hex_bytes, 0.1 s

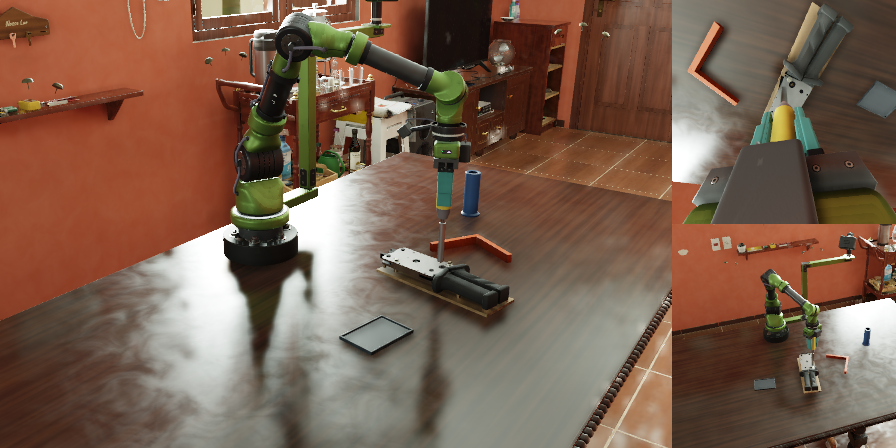R 225 478 1399, 1 100 -1, -17 0 -98, 31. Camera 658, 0 36 93, 100 -1 0

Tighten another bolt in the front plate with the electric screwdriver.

8007FF805800800800C80
